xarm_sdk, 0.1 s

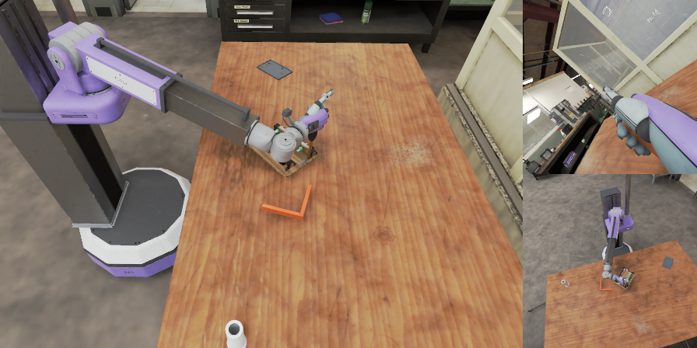R 804 -106 981, -4 100 0, 100 4 5, 0, tips 65 95 80, 22 30 65, 5 29 67, -11 29 68, -28 37 72. Base. Camera 653 -1021 1655, -1 66 -75, 100 2 0
arm.set_servo_cartesian([804.2, -106.1, 981.3, 92.4, -86.9, 179.7])
arm.set_gripper_position(0)
arm.move_thumb(65.1, 95.0, 79.7)
arm.move_index(21.8, 30.5, 65.3)
arm.move_middle(5.0, 29.5, 66.9)
arm.move_ring(-11.3, 29.4, 68.3)
arm.move_little(-27.6, 36.6, 72.2)
base.move(0.0, 0.0, 0.0)

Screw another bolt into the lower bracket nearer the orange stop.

arm.set_servo_cartesian([803.7, -106.0, 983.3, 92.5, -86.9, 180.6])
arm.move_thumb(64.7, 96.1, 80.1)
arm.move_index(21.7, 32.0, 59.9)
arm.move_middle(5.0, 31.3, 60.2)
arm.move_ring(-11.5, 30.3, 61.5)
arm.move_little(-27.6, 36.0, 69.2)
base.move(0.0, 0.2, 0.0)
